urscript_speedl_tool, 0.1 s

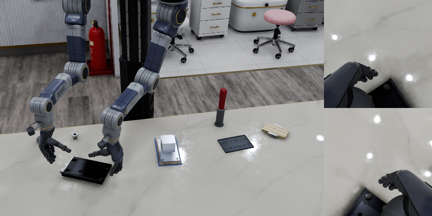R -404 1049 1155, 64 75 -16, -73 66 18, 96, tips 16 -12 123, 21 106 124, 4 106 126, -12 107 122, -27 103 103. L -221 1049 1107, -64 75 15, -73 -66 18, 96, tips 15 12 123, 21 -104 125, 4 -106 125, -13 -107 122, -28 -104 102. Base. Camera 1149, 1 57 82, 100 -2 0

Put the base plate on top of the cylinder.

speedl(in_tool([-0.011, -0.001, 0.013, 0.00, 0.00, 0.00]), a=5) # right
rq_move(0) # right
set_thumb([-0.004, 0.066, 0.008]) # right
set_index([0.000, -0.060, 0.008]) # right
set_middle([0.002, -0.034, 0.003]) # right
set_ring([-0.001, -0.048, -0.003]) # right
set_little([-0.001, -0.038, 0.021]) # right
speedl(in_tool([-0.013, -0.004, 0.008, 0.00, 0.00, 0.00]), a=5) # left
rq_move(1) # left
set_thumb([0.000, -0.066, 0.009]) # left
set_index([0.007, 0.049, 0.004]) # left
set_middle([0.000, 0.040, 0.000]) # left
set_ring([0.003, 0.042, 0.004]) # left
set_little([0.000, 0.030, 0.008]) # left
set_base([0.000, 0.000, 0.00])
